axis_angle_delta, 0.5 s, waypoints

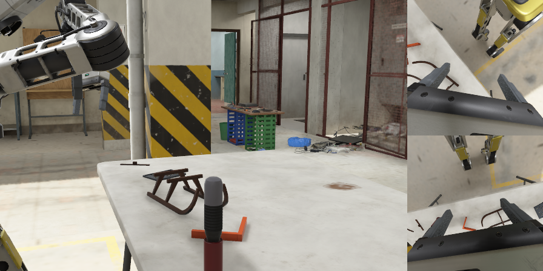R 270 -73 373, 0 0 -100, 0 100 0, 110. L 316 177 307, -18 -36 -92, -62 77 -18, 110. Base. Camera 214 -1250 447, 32 93 -16, 95 -32 0

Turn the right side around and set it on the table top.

right position: 0.0 0.0 0.0; rotation: -0.63 -0.63 0.45 0.1
left position: 3.4 5.3 -0.5; rotation: 0.83 -0.48 -0.29 24.1
base: 0.1 0.0 0.0
